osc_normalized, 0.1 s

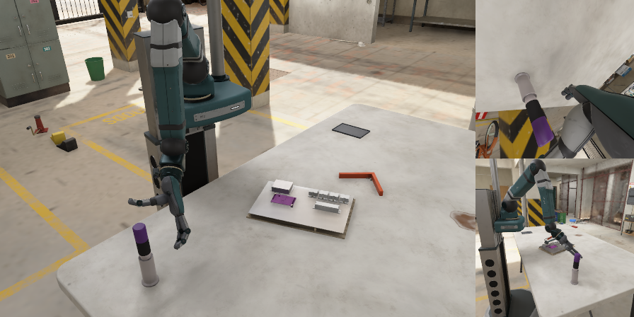R 456 -365 173, 28 -92 -27, 67 39 -63, 96, tips 15 -36 106, 21 130 107, 4 130 108. Base. Camera 1281 -623 815, -74 48 -48, 56 83 -4

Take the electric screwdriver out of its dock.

[0.003, -0.008, -0.001, 0.000, 0.000, 0.000, -1.00, 0.000, 0.000, 0.000, 0.000, 0.000, 0.000, 0.000, 0.000, 0.000, 0.000, 0.000, 0.000]
